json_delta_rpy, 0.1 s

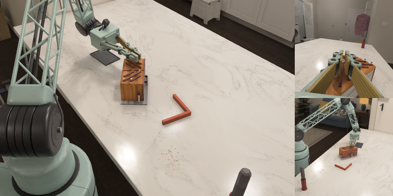R 629 -97 155, -46 -88 -10, -88 47 -5, 6. Base. Camera -384 -426 822, 73 20 -65, 26 -97 0

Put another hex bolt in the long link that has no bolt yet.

{"arm": {"position": {"x": -1.1, "y": -1.7, "z": -3.4}, "rotation": {"roll": -0.2, "pitch": 0.7, "yaw": 0.4}, "grip": 0.03}}
